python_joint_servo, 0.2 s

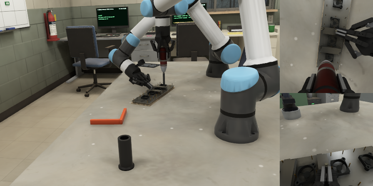R joints 16 38 92 80 51 27, 440 -10 50, -75 43 -50, 50 87 0, 2. L joints 45 14 96 111 90 -55, 370 -80 198, 0 -1 -100, 98 -18 0, 36. Camera 209 1367 463, 19 -93 -31, -98 -18 -5
right.servo_j([0.287, 0.663, 1.609, 1.395, 0.892, 0.479])
right.gripper.move(0.002)
left.servo_j([0.785, 0.247, 1.683, 1.938, 1.566, -0.962])
left.gripper.move(0.036)

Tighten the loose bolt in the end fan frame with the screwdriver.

right.servo_j([0.287, 0.664, 1.613, 1.404, 0.893, 0.481])
right.gripper.move(0.001)
left.servo_j([0.787, 0.251, 1.687, 1.945, 1.569, -0.960])
left.gripper.move(0.027)
